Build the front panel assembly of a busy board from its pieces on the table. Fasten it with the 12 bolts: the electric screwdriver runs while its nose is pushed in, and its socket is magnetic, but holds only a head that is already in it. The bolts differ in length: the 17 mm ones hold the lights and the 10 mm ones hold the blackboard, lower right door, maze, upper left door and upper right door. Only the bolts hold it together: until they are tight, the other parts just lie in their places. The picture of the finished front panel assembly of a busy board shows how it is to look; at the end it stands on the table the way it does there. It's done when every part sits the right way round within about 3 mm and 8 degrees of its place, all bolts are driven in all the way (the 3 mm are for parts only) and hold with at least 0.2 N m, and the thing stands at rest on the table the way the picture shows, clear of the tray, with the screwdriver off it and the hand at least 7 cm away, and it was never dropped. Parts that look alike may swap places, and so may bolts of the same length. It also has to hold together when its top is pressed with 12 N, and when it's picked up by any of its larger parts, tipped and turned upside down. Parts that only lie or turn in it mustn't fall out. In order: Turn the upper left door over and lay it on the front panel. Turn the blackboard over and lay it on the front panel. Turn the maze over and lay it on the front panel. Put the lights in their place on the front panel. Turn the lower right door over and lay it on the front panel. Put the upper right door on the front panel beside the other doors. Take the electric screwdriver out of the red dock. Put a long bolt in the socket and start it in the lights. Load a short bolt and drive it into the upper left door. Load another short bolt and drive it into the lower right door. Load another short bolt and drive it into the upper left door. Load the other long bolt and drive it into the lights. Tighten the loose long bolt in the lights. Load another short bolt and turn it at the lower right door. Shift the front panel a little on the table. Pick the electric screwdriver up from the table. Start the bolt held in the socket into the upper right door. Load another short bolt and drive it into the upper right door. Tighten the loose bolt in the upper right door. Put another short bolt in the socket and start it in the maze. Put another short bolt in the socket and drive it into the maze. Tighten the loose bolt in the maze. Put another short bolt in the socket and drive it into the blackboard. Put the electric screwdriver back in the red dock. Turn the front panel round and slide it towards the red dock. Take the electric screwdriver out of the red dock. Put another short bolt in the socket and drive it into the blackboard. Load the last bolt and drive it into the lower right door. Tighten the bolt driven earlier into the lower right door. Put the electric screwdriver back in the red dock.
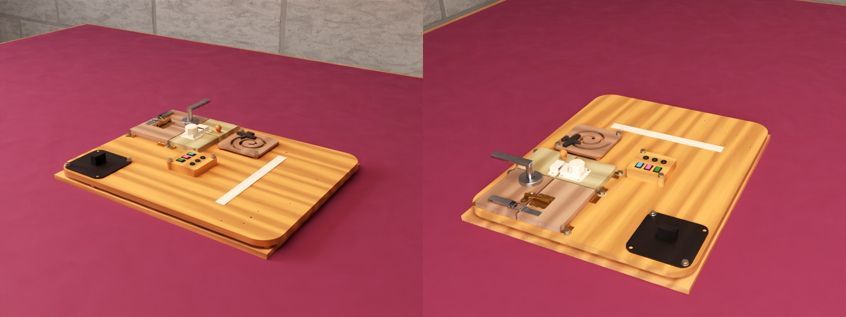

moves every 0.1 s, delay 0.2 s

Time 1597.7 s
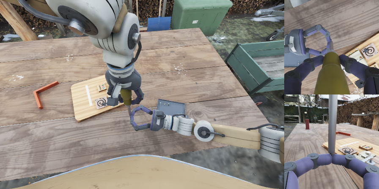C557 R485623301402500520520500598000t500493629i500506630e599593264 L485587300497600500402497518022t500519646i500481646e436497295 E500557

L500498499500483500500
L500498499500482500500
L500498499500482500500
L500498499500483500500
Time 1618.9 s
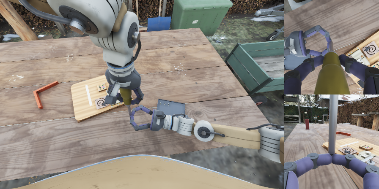C557 R485622301402500520520500598000t500493629i500506630e599593264 L485587300498600499402498520022t500519646i500481646e436497294 E500557

L500498498500483500500
L500498499500483500500e501501500
Rt500504497 L500498499500482500500
Rt500504496i500495498 L500498499500482500500
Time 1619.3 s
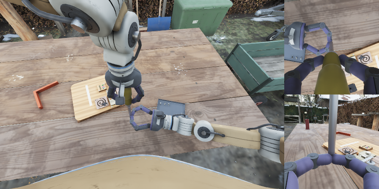C557 R485622301402500520520500598000t500493629i500506630e599593264 L486587300498600498400498494022t500519646i500481646e436498295 E500557

Rt500504497i500496499 L499498499500482500500
L499498499500485500500
L499498499500492500500
hold
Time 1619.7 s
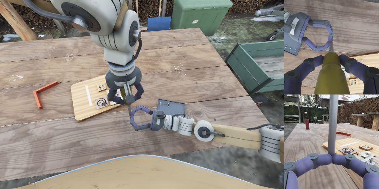C557 R485622301402500520520500598000t500493629i500506630e599593264 L486587300498600498406498467022t500519646i500481646e436499296 E500557

L499497498
hold
L499496499
hold
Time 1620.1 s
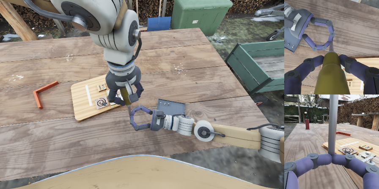C557 R485622301402500520520500598000t500493629i500506631e599593264 L486587300498600498408498460022t500519646i500481646e436499296 E500557

hold
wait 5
L499499499
L500499500
L500499499
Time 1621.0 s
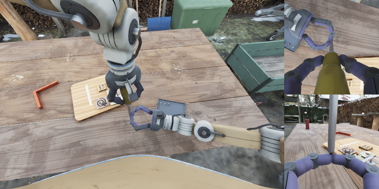C557 R485622301402500520520500598000t500493629i500506631e599593264 L486587300498600497408497461022t500519646i500481646e436499296 E500557

hold
L499498497
hold
L498498498
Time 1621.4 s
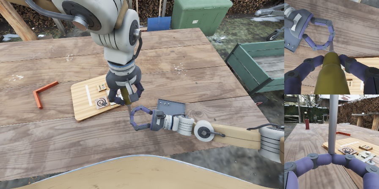C557 R485622301402500520520500598000t500493629i500506631e599593264 L486587300498600497408497461022t500519646i500481646e436499296 E500557

L498499499
L498499500
hold
hold
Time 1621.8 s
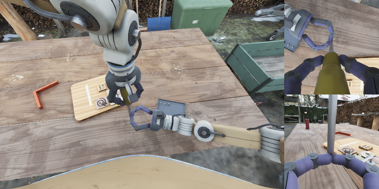C557 R485622301402500520520500598000t500493629i500506631e599593264 L486587300498600497408498461022t500519646i500481646e436499296 E500557

L500498499
hold
hold
hold
hold
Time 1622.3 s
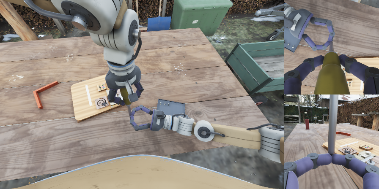C557 R485622301402500520520500598000t500493629i500506631e599593264 L486587300498600497408497461022t500519646i500481646e436499296 E500557

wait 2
L499499498501502500500
L499498498501509500500
L499498499500515500500
L499498499500517500500
L499498499500518500500
L499498498500518500500e501495497
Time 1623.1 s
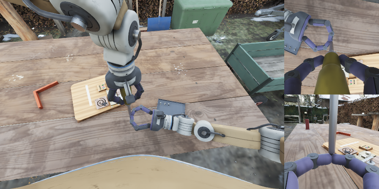C557 R485622301402500520520500598000t500493630i500506631e599593264 L486587300498600498404498472022t500519646i500481646e436499296 E500557

L499498498500518500500
L499498499500517500500
L499499499500517500500
L499498499500518500500
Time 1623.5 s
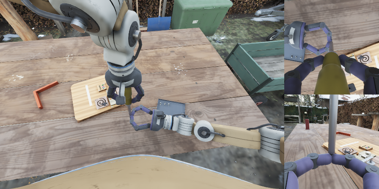C557 R485622301402500520520500598000t500493630i500506631e599593264 L486587300498600499400498495022t500519646i500481646e436497295 E500557

L499498499500518500500
L499498499500517500500
L499498499501517500500
L499498499501518499500e501495497
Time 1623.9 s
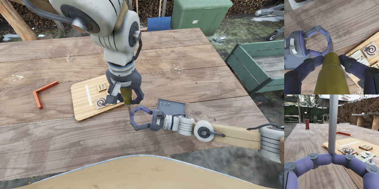C557 R485622301402500520520500598000t500493629i500506631e599593264 L486587300497600499403498525022t500519646i500481646e437496294 E500557

L499498499500518499500
L499498499500517500500
L498499499500517500500
L498498499500518500500
